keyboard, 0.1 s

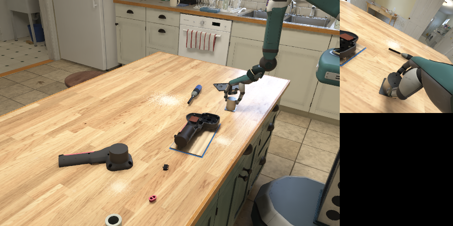R 329 605 1278, -15 96 -23, -84 0 55, 23, tips 15 22 124, 15 76 125, 6 45 63. Base. Camera 653, 2 47 88, 100 -4 0

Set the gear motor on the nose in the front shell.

> r1 x15 thumb 0 1 0 index 0 -2 0
